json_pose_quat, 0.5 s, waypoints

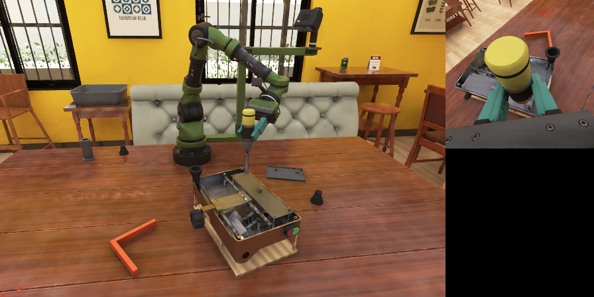R 342 169 242, 59 -58 -55, -71 -71 -1, 37. Camera 1075 -6 535, -90 12 -42, 13 99 1
{"arm": {"position": [0.342, 0.169, 0.242], "rotation": [0.176, 0.813, -0.341, 0.438], "gripper": 0.037}}

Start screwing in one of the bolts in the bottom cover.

{"arm": {"position": [0.342, 0.168, 0.238], "rotation": [0.181, 0.814, -0.342, 0.434], "gripper": 0.027}}
